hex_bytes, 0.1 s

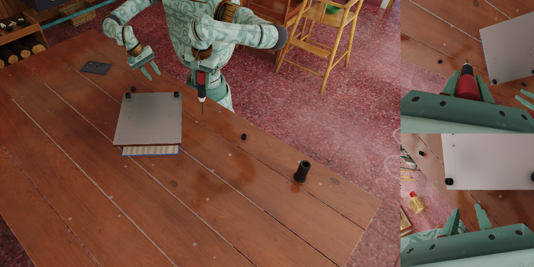R -216 810 1094, 48 87 -13, -87 45 -22, 36. L 0 668 850, -1 100 0, -88 0 47, 37. Base. Camera 972, -1 74 67, 100 1 0

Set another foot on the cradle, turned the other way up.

7A489E7DF82D7DD9D198F800800800800800800FFF800800800
